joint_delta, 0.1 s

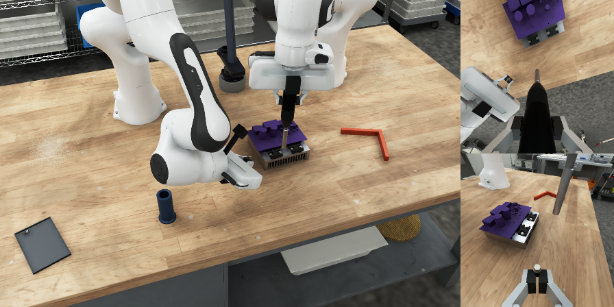R joints 2 28 7 123 66 70 28, 531 -133 123, -29 85 -44, 94 34 5, 3. L joints 20 10 20 113 -6 54 24, 527 -25 301, 8 -3 -100, 34 94 0, 34. Camera 1307 -427 917, -70 22 -68, 30 95 0

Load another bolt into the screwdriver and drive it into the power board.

R497572529453568563493502 L500500500499500502500466
